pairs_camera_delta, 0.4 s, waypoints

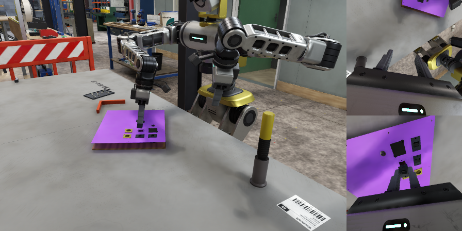R -125 14 1007, -13 96 26, 5 26 -96, 22. L 128 -65 804, -7 66 75, 8 -75 66, 60. Base. Camera 485, 0 -92 -39

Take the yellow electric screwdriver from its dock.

R: position x=+0 y=+0 z=+0 rotation rx=+0.0 ry=+0.0 rz=-0.1 grip=-9 | L: position x=+96 y=+10 z=-86 rotation rx=-14.9 ry=-16.1 rz=-17.3 | base forward=+0 left=+0 turn_left=+0.0
